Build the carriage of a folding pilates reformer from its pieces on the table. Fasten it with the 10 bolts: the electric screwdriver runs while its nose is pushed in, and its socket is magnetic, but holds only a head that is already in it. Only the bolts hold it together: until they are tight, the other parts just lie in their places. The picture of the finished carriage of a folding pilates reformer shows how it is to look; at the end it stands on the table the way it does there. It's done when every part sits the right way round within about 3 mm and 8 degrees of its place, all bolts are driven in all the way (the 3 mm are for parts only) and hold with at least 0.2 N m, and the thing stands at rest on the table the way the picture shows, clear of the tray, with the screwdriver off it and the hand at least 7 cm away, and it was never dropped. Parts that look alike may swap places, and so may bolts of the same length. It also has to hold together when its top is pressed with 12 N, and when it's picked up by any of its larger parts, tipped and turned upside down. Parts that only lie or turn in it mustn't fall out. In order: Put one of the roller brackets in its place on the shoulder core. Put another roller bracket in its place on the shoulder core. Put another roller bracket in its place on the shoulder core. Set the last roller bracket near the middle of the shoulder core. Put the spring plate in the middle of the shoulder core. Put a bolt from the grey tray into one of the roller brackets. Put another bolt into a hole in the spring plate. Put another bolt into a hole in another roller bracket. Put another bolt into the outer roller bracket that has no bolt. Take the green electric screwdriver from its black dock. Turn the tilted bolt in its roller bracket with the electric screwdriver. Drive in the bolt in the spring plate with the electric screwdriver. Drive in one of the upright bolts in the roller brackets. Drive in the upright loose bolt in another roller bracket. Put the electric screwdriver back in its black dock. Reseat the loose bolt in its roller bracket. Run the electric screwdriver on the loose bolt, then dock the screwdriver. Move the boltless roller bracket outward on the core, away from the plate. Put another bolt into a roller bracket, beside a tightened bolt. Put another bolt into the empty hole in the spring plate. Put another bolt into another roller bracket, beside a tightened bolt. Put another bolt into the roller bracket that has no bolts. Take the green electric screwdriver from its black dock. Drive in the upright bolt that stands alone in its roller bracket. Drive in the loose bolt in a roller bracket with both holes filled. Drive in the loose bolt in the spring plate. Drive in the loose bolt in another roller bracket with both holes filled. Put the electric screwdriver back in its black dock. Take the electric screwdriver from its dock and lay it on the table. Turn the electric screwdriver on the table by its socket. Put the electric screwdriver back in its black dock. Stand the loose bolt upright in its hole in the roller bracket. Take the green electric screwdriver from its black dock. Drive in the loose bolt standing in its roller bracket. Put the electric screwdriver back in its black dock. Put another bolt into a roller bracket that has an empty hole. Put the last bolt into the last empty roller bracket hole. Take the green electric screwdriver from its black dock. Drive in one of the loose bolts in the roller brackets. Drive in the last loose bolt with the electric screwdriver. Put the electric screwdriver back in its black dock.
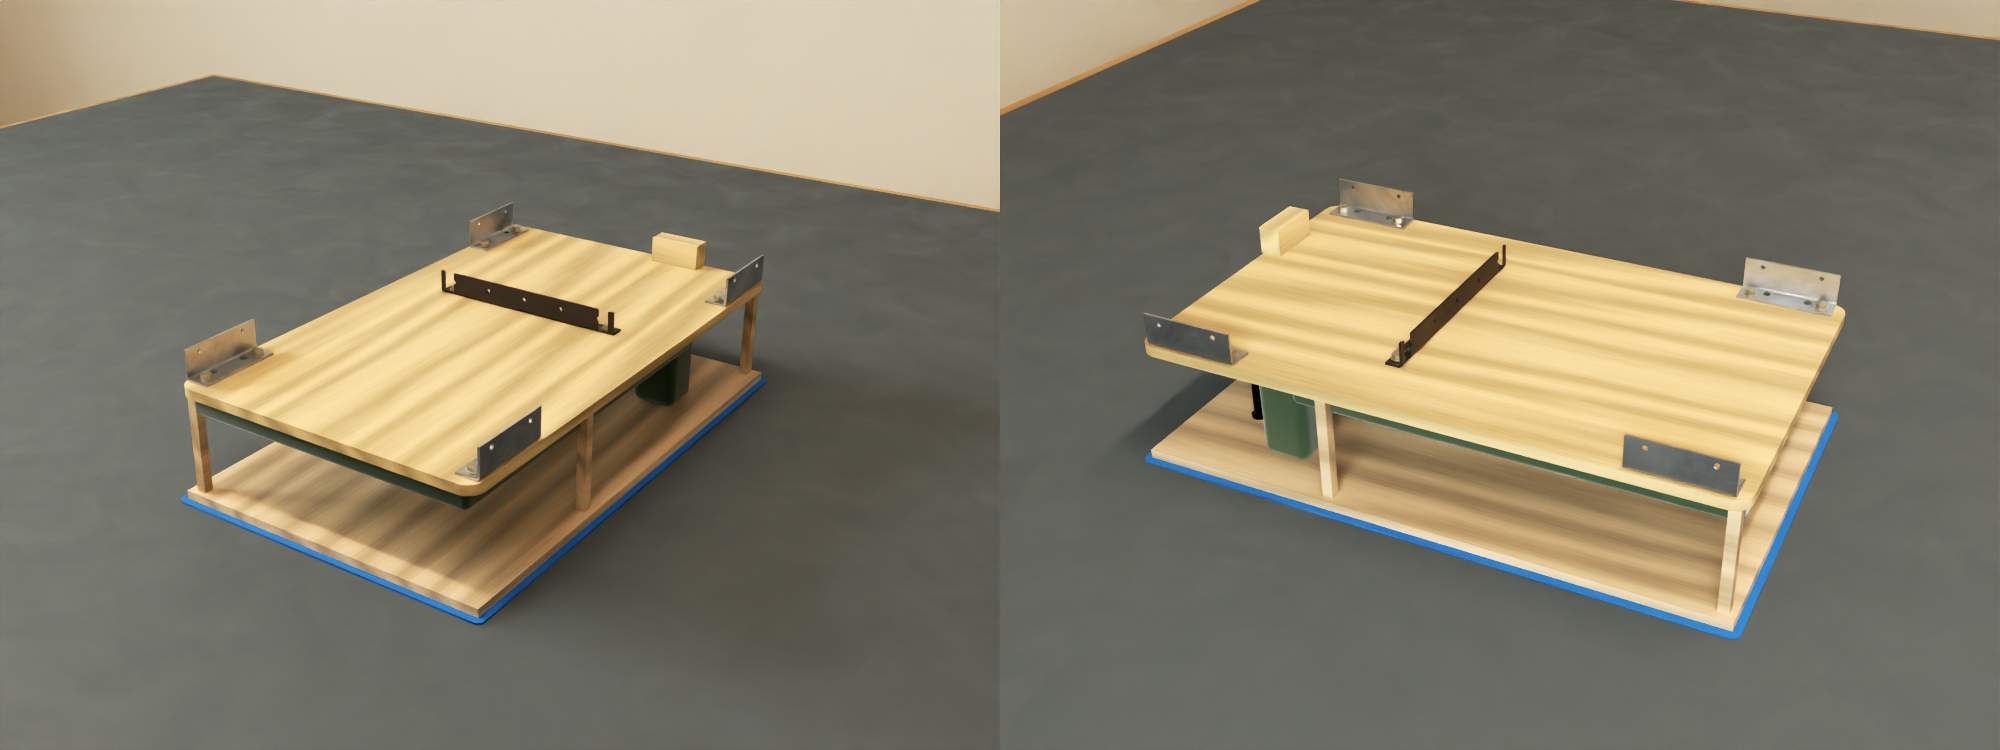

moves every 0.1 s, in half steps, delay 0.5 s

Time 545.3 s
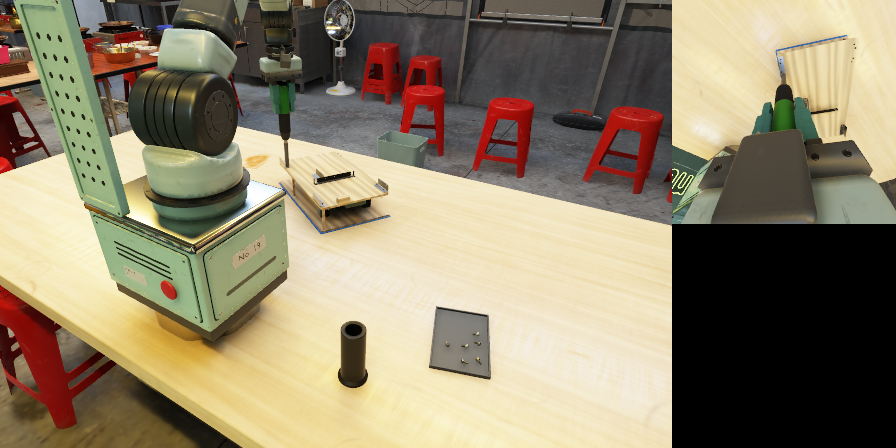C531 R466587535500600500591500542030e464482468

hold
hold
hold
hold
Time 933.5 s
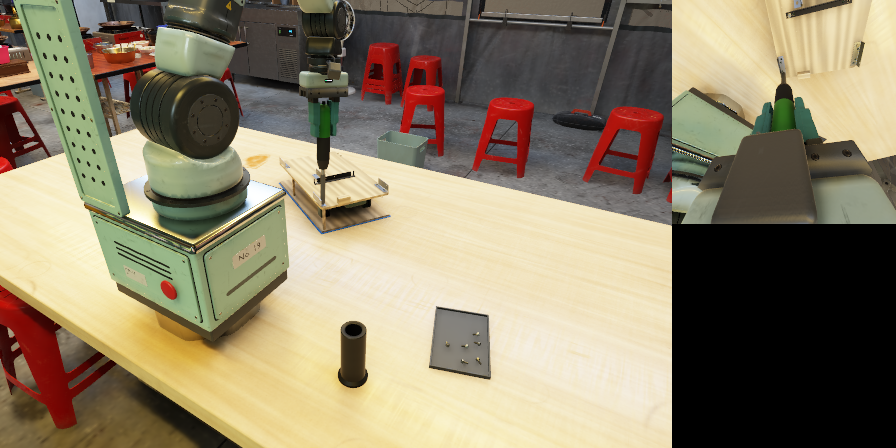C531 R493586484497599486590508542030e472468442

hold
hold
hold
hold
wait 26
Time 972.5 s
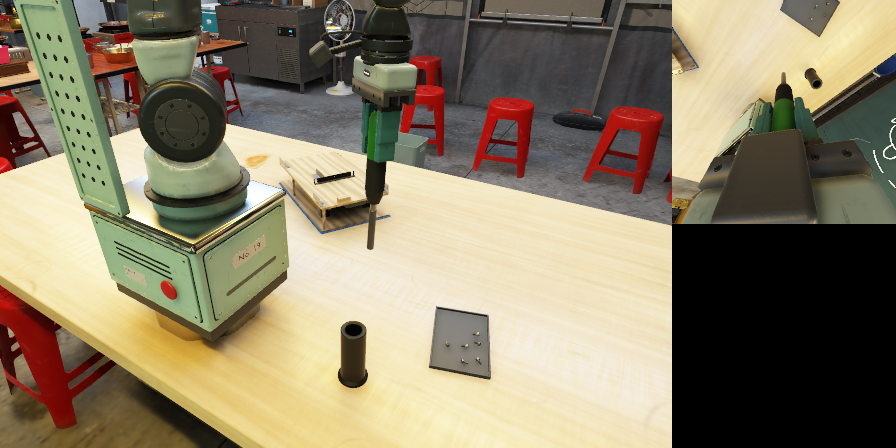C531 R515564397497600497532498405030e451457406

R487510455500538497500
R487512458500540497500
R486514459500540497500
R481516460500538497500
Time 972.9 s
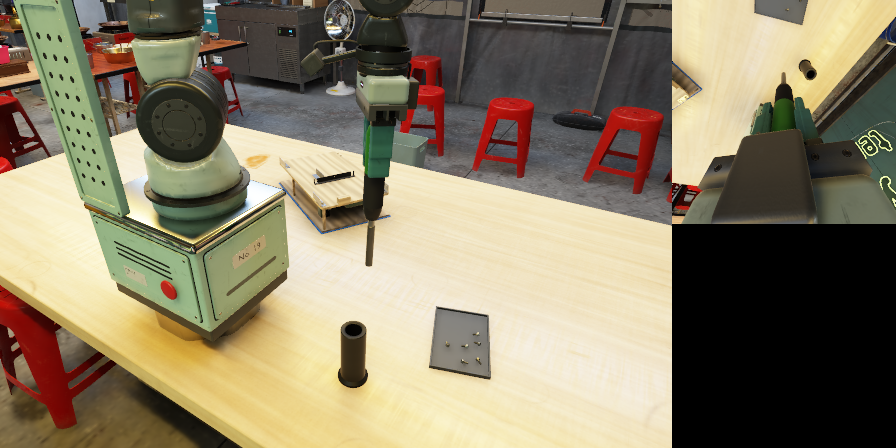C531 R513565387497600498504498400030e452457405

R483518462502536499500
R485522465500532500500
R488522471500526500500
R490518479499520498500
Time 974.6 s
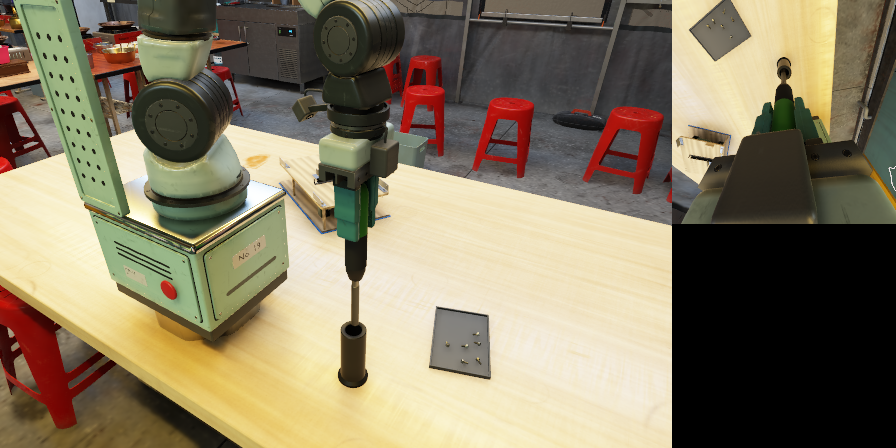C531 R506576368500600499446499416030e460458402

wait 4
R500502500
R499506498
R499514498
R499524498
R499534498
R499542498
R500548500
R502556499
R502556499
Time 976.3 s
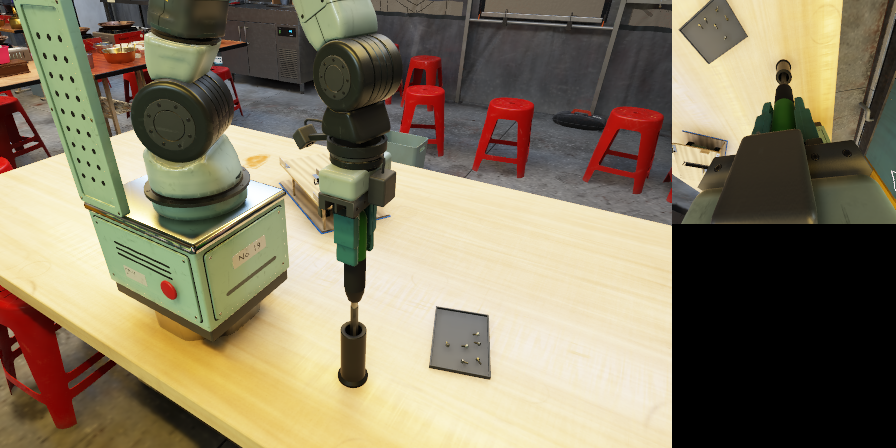C531 R506588368500600499446499416030e474462399

R500514500
R501508502
R503504503502500499500
hold
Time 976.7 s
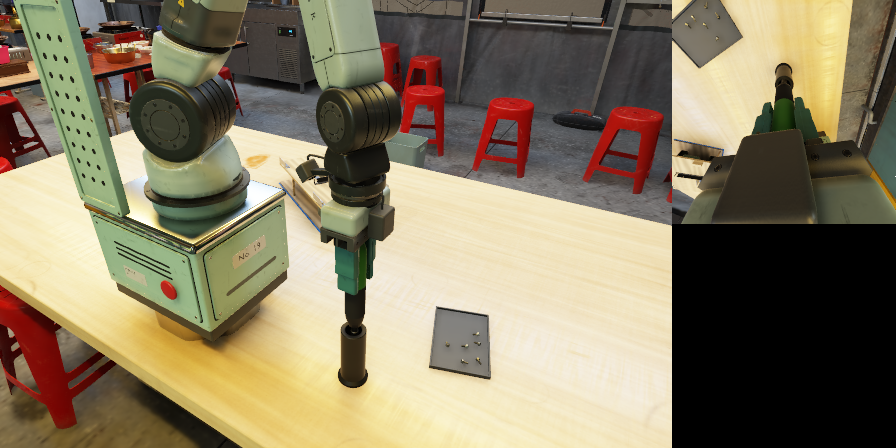C531 R506599368500600499446499416030e484466394

hold
R503500503502500499500
hold
hold
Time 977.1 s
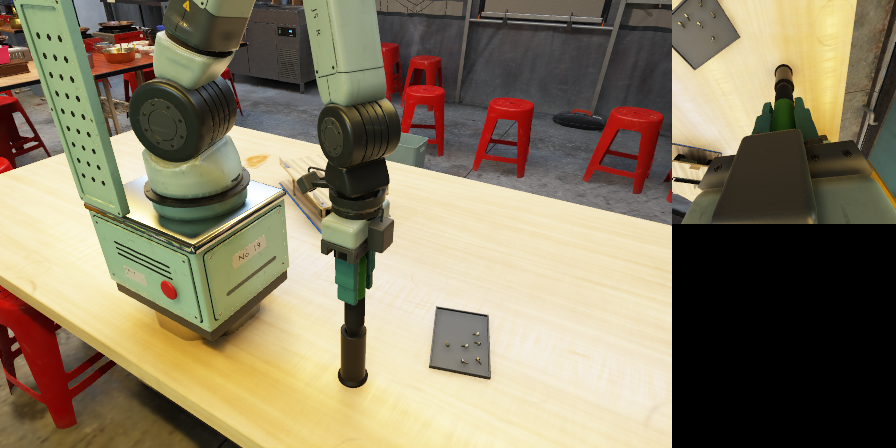C531 R506602368499600499446499416030e486468393

hold
R503500503503500497514
R503500503503500497512
hold
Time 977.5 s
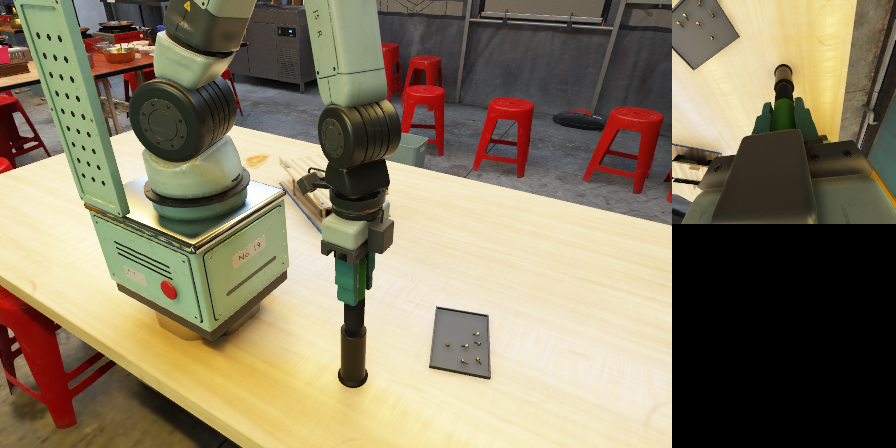C531 R506602368499600499446498416030e486468393

hold
R500500500500500500512
hold
hold
hold
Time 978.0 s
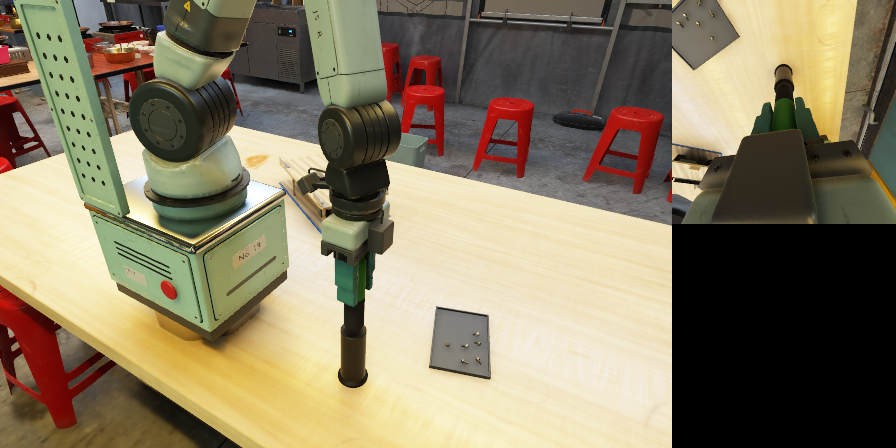C531 R506602368500600500446499416042e486468392

R500500500500500500506
R499490498
R499478498
R500458500
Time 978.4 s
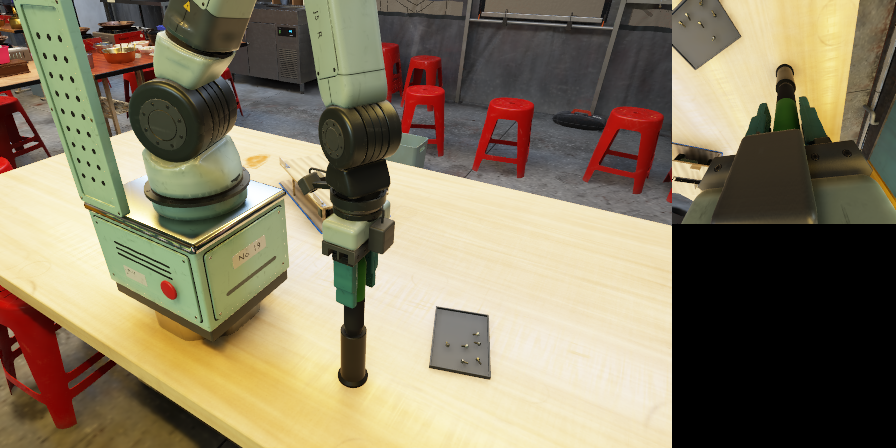C531 R506602368500600500446500416052e486468392

R500442503
R500430503
R498430501
R497444500
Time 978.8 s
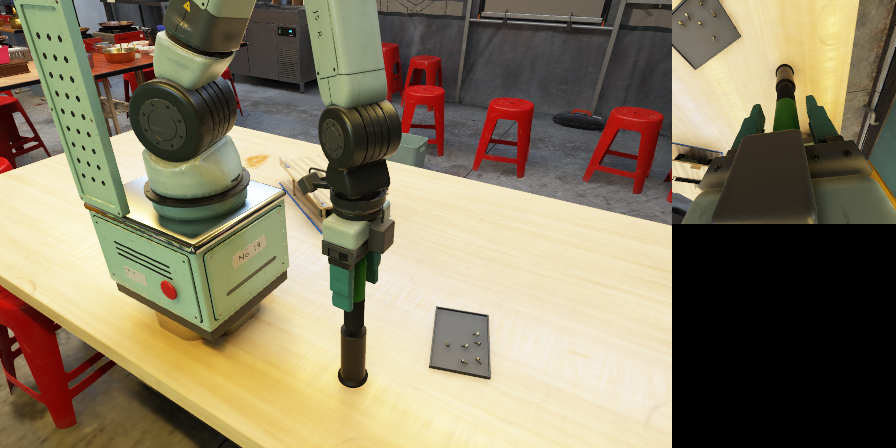C531 R506600368500600500446500416060e484467394

R499456498
R500474500
R500490500
hold
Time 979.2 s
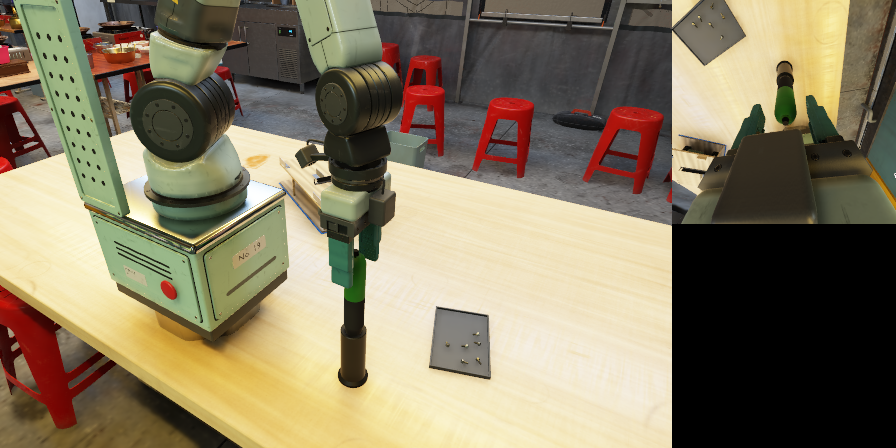C531 R506588368500600500446500416060e471461400

hold
hold
hold
hold
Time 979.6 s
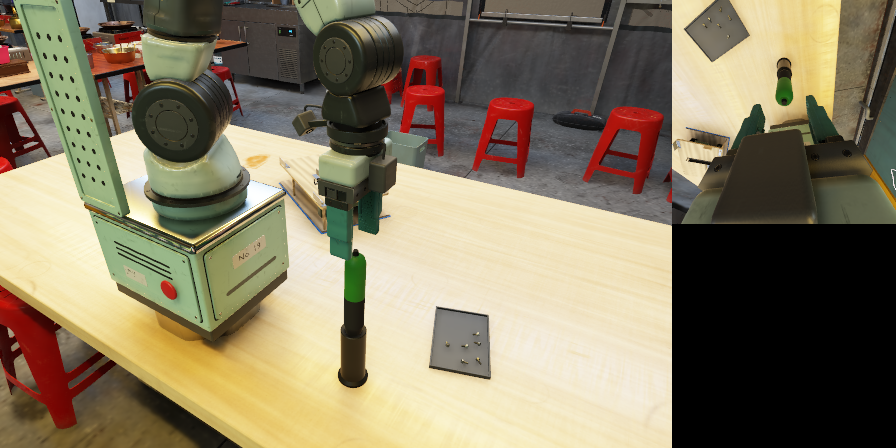C531 R506580368500600500446500416060e465459402

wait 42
R501498502
R505496509500502500500
R513492518499504498484
R523488533497504500500
R532486549496506501500
R539486566496508501500
R544488578494510500500
R545490585496512498500
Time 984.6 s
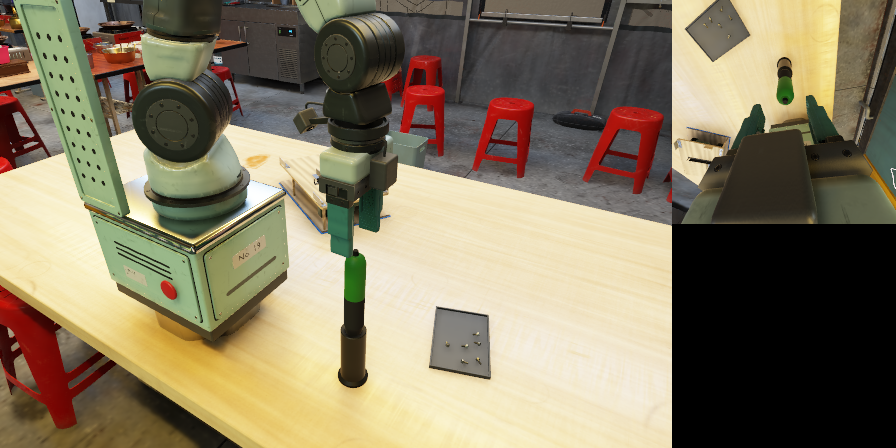C531 R506580370500600500445500417060e464459402

R543494592496512498500
R536498593497510497500
R529502594499510498500
R523504594499510498500
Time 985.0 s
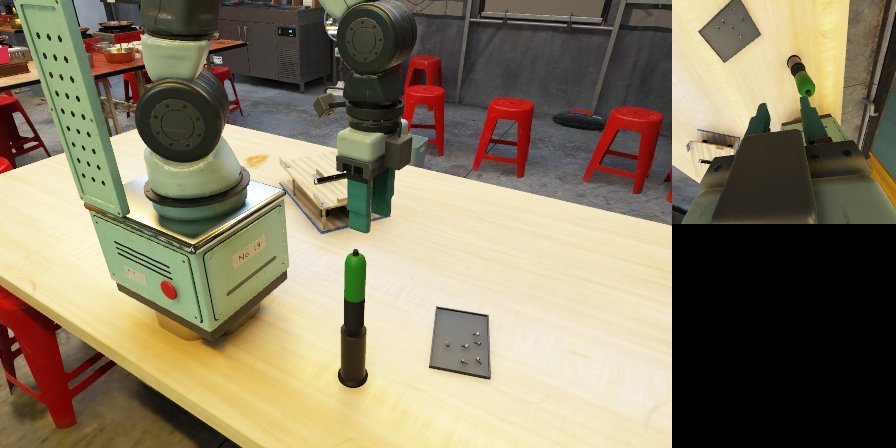C531 R513577381499600496441497419044e463458406

R518506596499510498500
R514510602499510496500e518506527
R512514601500510494500
R509516601502508496500
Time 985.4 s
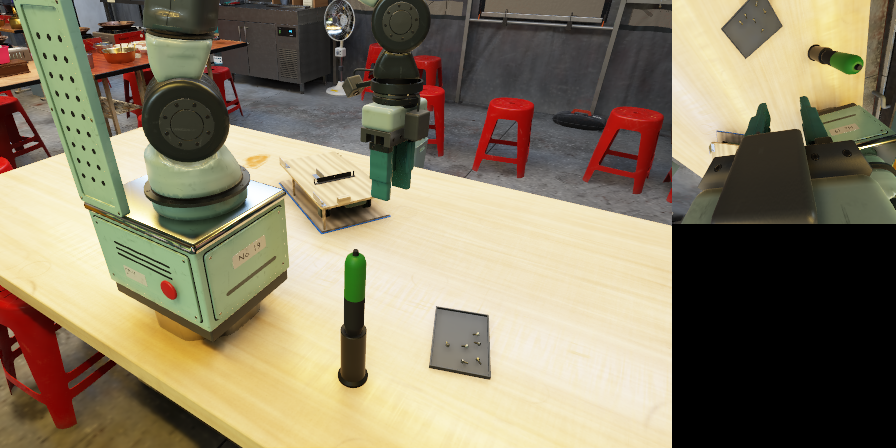C531 R522576400500600493435495424044e465459411

R504518608503508497500
R497522603503510497500
R489526603503510497500
R483528600503508497500
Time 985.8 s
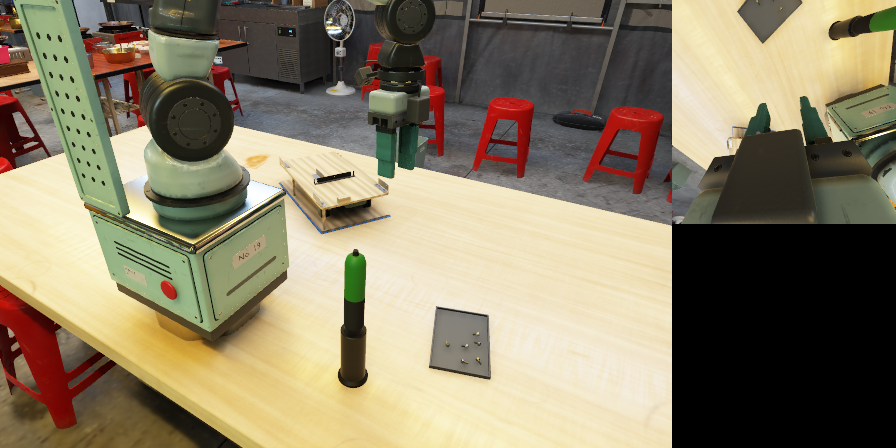C531 R525577420501600491429495430044e469460418

R481528596503508497500
R476528598503508497500
R474526597504510499500
R469526596503510500500
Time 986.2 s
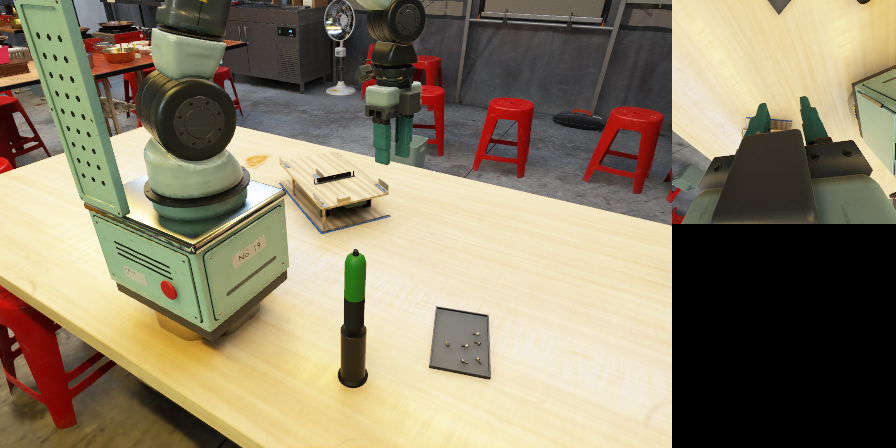C531 R525582442503600492424497435044e473463427

R467528593503508500500
R464532590504508499500
R461536590506510500500
R457540588504510502500
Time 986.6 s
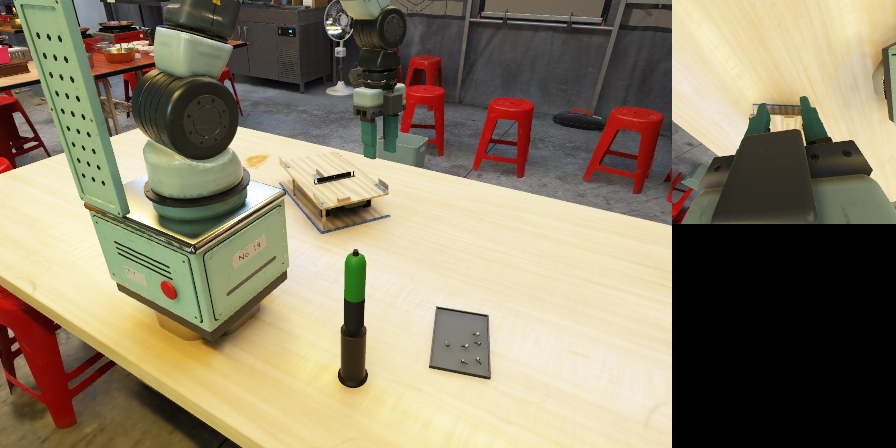C531 R521588463504600493421499439044e474467439

R453540586504510502500
R448542583504510502500
R445544577504510502500
R441546573504510502500e487536552
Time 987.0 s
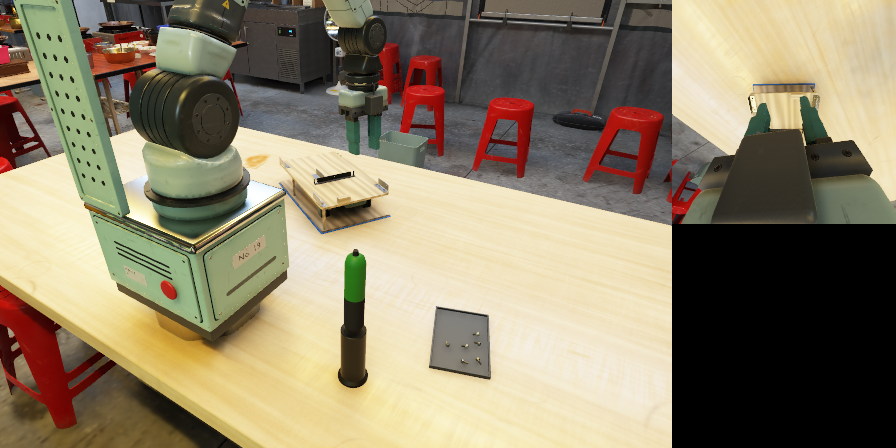C531 R513594482504600495417501445044e473473451

R445546564504508502500
R452546555503506503500
R463546543503506503500
R473540529
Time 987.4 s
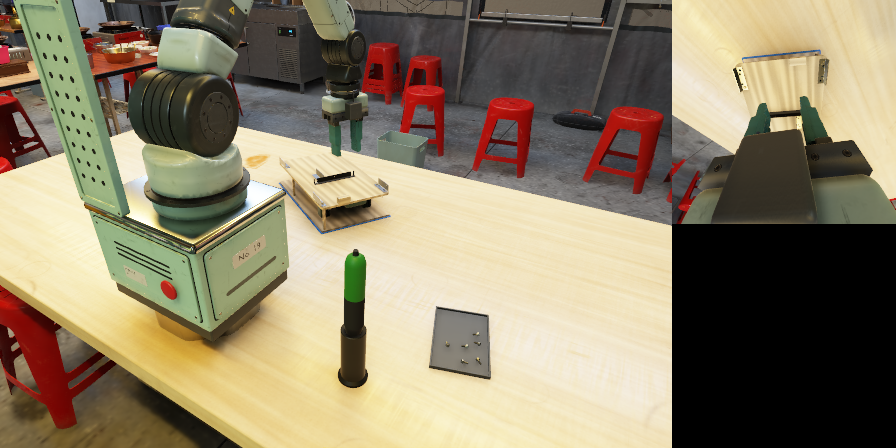C531 R503603499502600497413501451044e470480463

R482532519501502502500
R491524508
R498514504
hold
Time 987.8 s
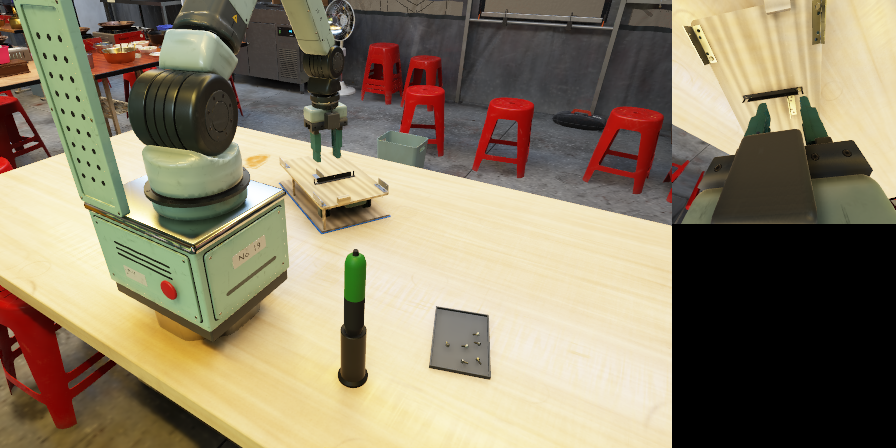C531 R492612512501600499410500456044e468488473

hold
R502500499
hold
hold
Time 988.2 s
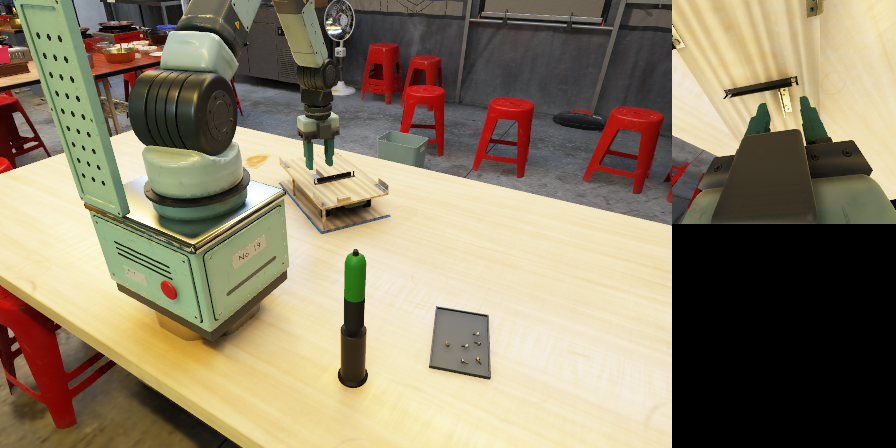C531 R489619515500600499409500458044e468492476

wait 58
R500502500500500500472
R500504500
R501510502
R501514504500498500500
R501520504
R501522502
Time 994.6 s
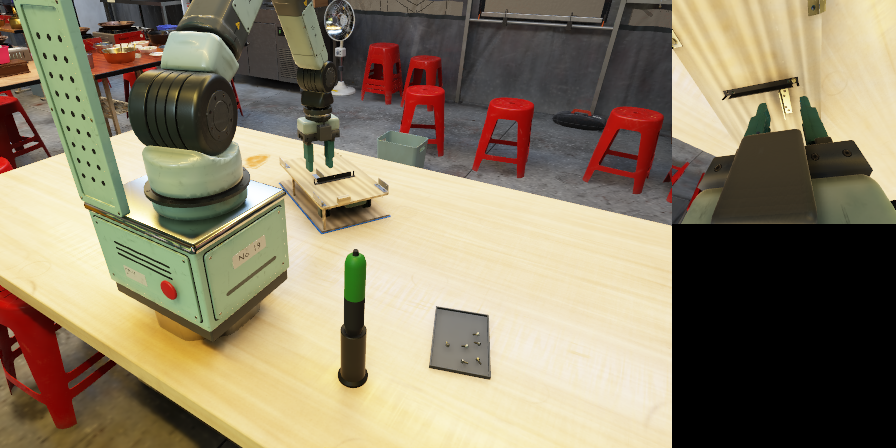C531 R489619515500600500409500458044e468492476

R501522502
R501514502
R500510500
hold
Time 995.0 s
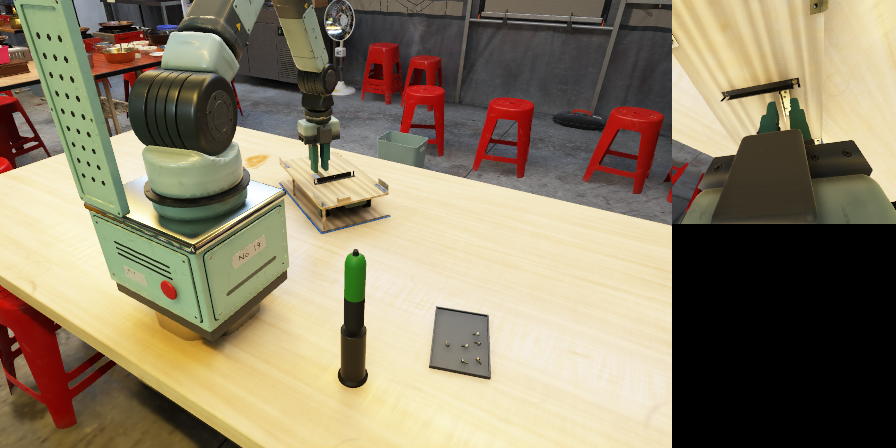C531 R489621516500600500410500457016e468494478

R500502500
R500500500500498500484
hold
hold
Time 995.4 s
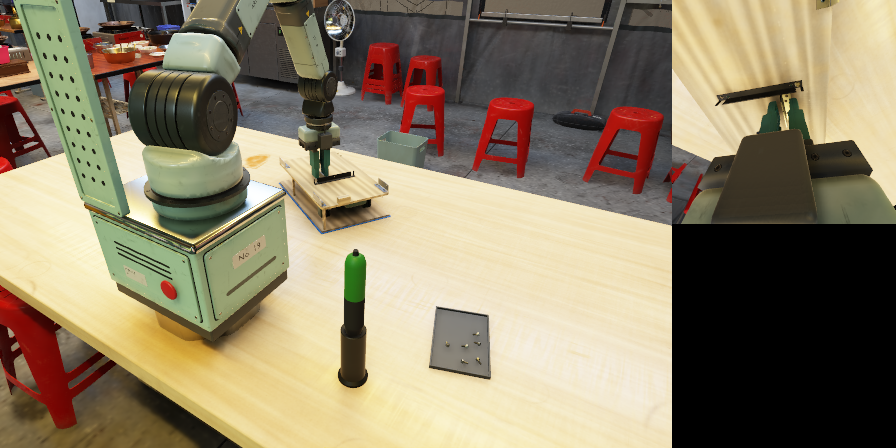C531 R489625516500600500410500457016e469497479

hold
hold
hold
hold
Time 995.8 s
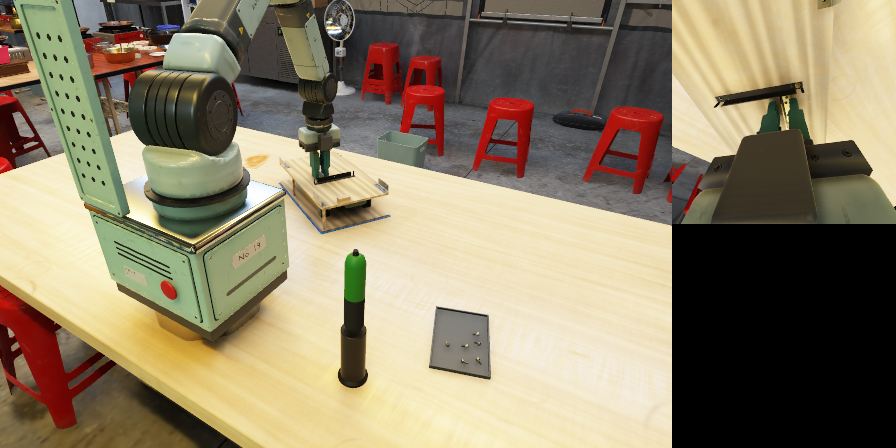C531 R489626516500600500410500456016e469497479

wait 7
R501498502
R501494502
R501488502
R503480503
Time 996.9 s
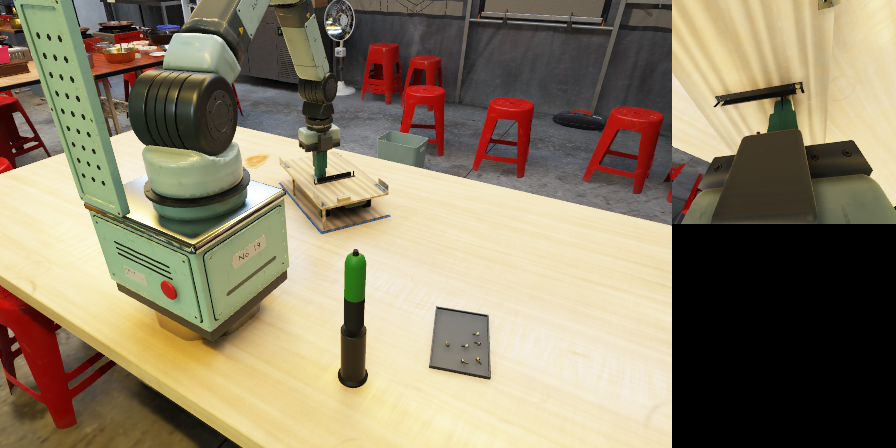C531 R489626516500600500410500456000e469497479

R502474509
R505468524
R508468543500502500500
R514472565
R519478582
R520486596
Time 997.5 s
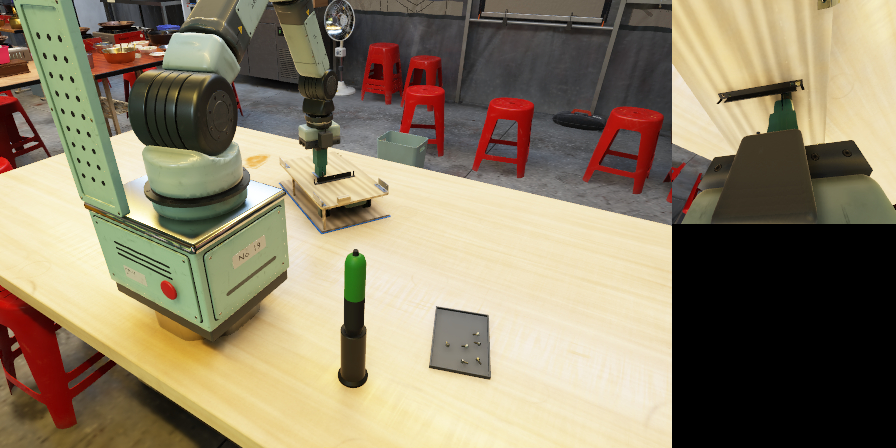C531 R490622517500600500410500456000e469495478

R519498598500502500500
R517506589
R515512575
R512518556502500499500
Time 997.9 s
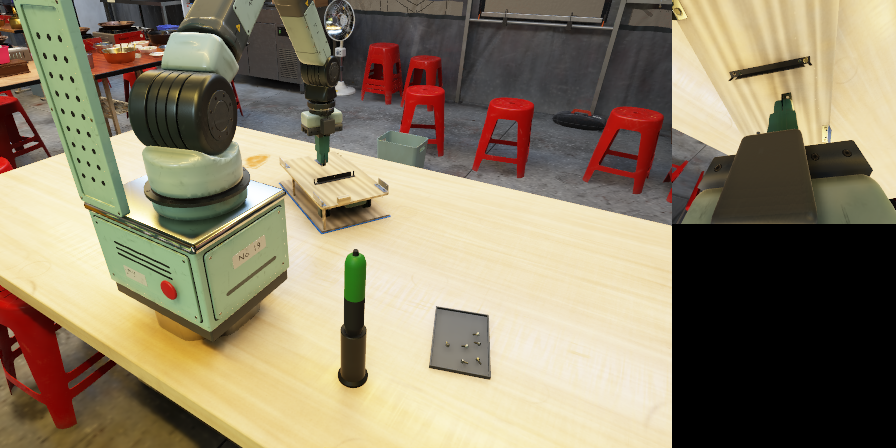C531 R492616527500600500410500457000e467497480

R509520537
R506516519
R505512509
hold
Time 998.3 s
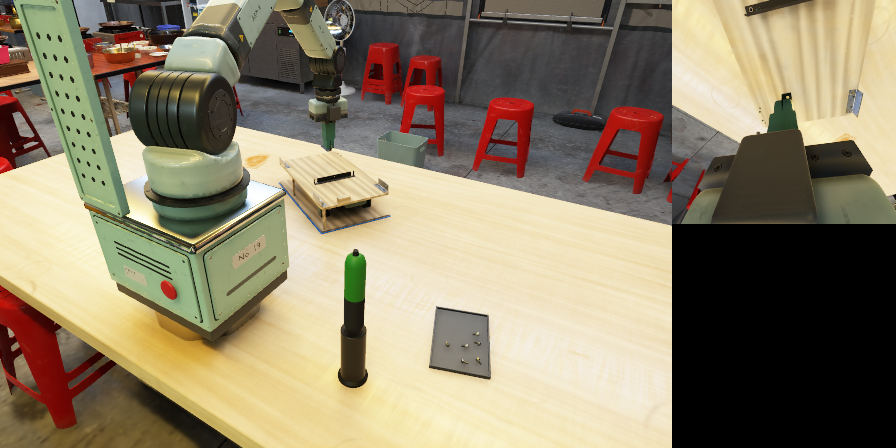C531 R496616546500600499409499458000e468511488

hold
hold
R500500500
hold
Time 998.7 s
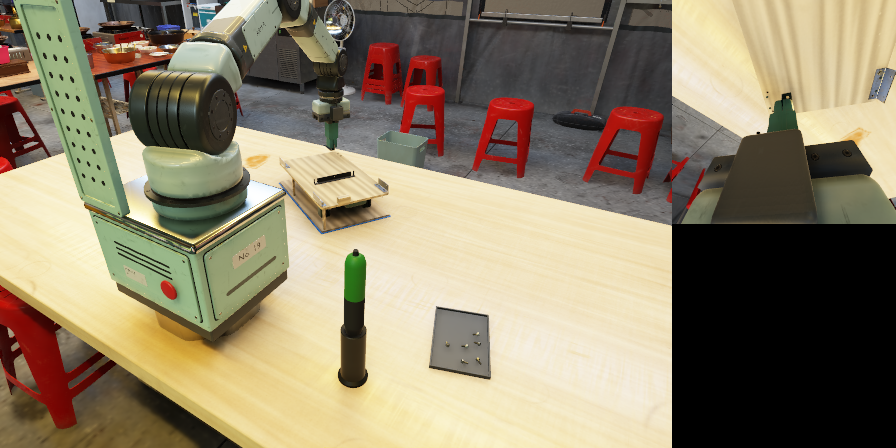C531 R497619553500600500409500458000e469518491

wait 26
R507500502
R515498505
R524500509
R530502513
R526510512
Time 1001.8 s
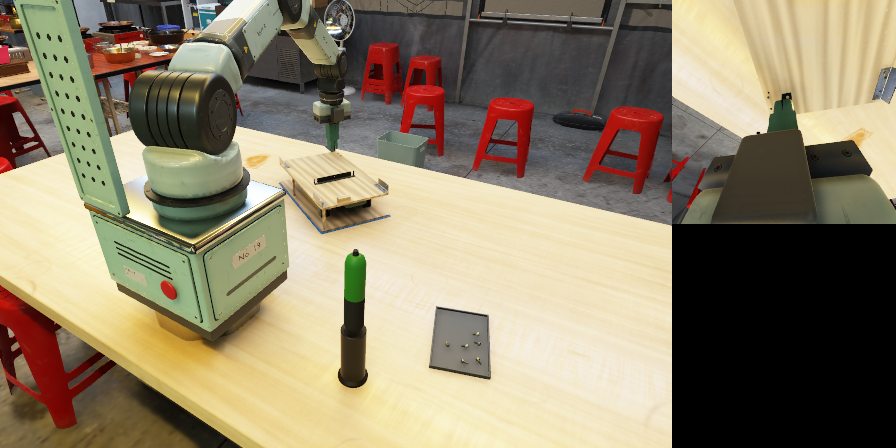C531 R497620554500600500409500458000e469518491

R515518508
R504522505
R501518502
R500516500
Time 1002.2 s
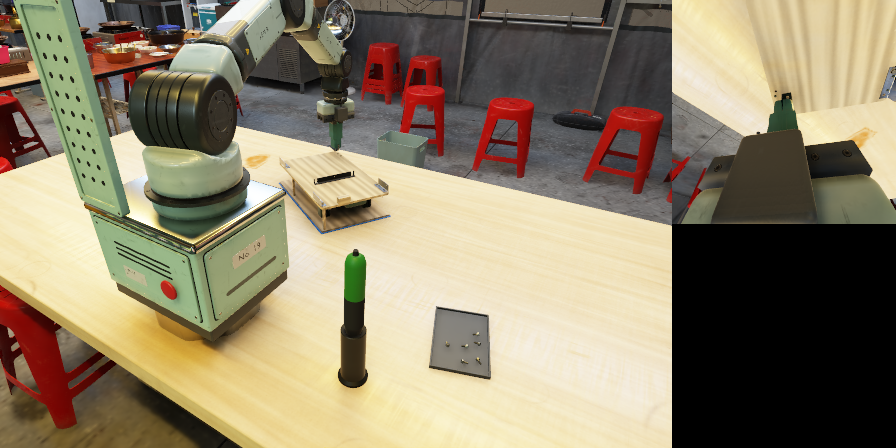C531 R502620555500600500409500458000e471521491

R501510502
R501506502
R503504500
hold
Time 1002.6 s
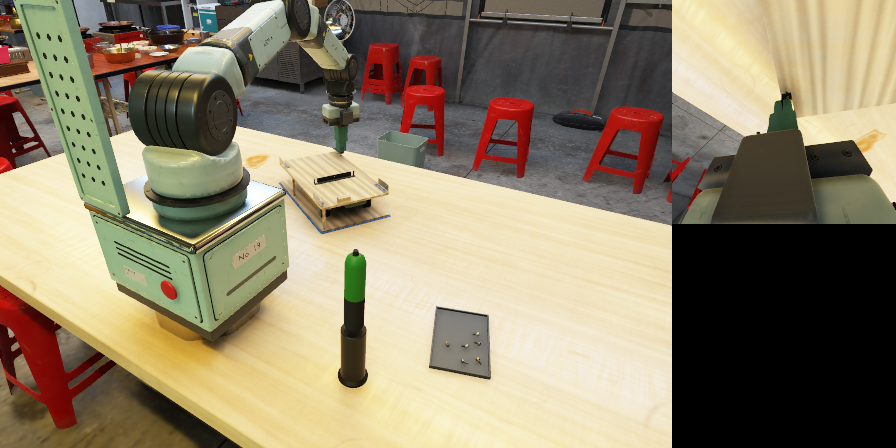C531 R504624557500600500409500458000e473526492

hold
hold
hold
R500504497
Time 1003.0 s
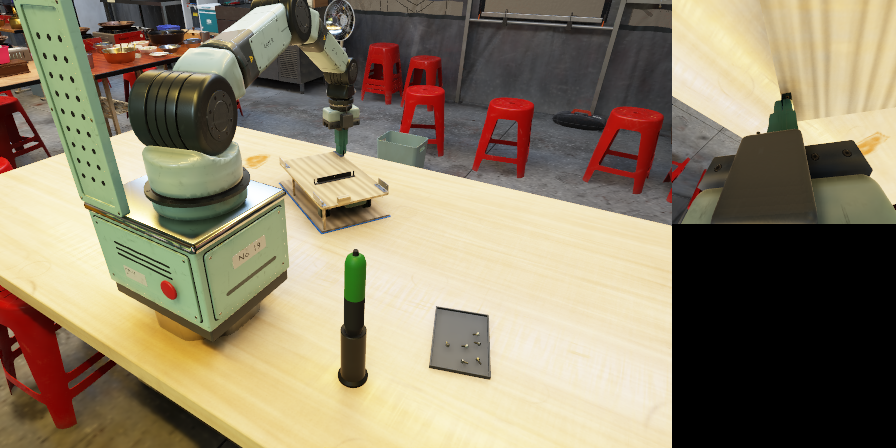C531 R504625557500600500409500457000e473527492

hold
R502502496
hold
R501498502
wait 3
